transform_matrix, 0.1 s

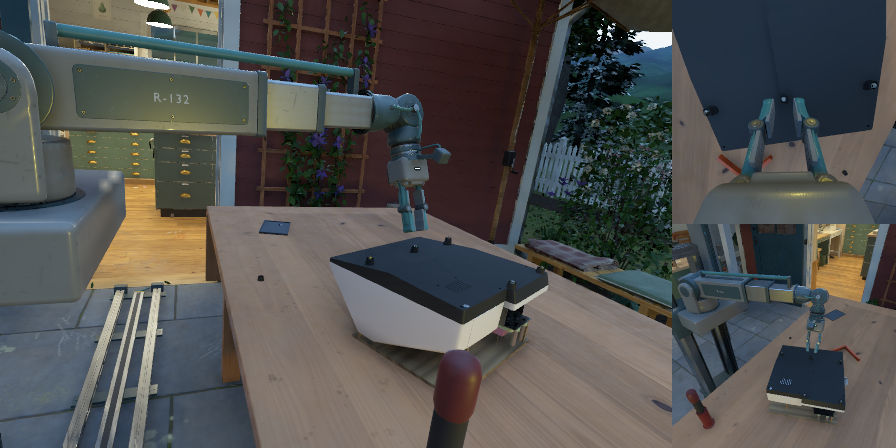R 694 92 963, 10 -36 -93, -96 -28 0, 24. Base. Camera 261 -583 1163, 35 90 -26, 94 -33 10
matrix: 0.261 -0.960 0.103 0.694 -0.891 -0.281 -0.358 0.092 0.372 0.002 -0.928 0.963; gripper: 0.024
base: 0.000 0.000 0.000

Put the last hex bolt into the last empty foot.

matrix: 0.320 -0.938 0.136 0.690 -0.862 -0.348 -0.369 0.109 0.393 0.001 -0.920 0.978; gripper: 0.011
